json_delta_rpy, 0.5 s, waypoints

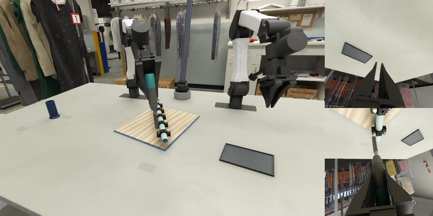R 472 25 184, 59 52 -61, -64 77 4, 31. L 313 402 127, 40 13 -91, -31 95 0, 12. Camera 971 268 381, -84 -35 -41, -37 93 -4

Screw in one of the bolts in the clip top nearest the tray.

{"right": {"position": {"x": 0.9, "y": -1.3, "z": -1.7}, "rotation": {"roll": 0.6, "pitch": 0.3, "yaw": -0.2}, "grip": 0.28}, "left": {"position": {"x": 0.2, "y": -0.1, "z": -0.1}, "grip": 0.17}}
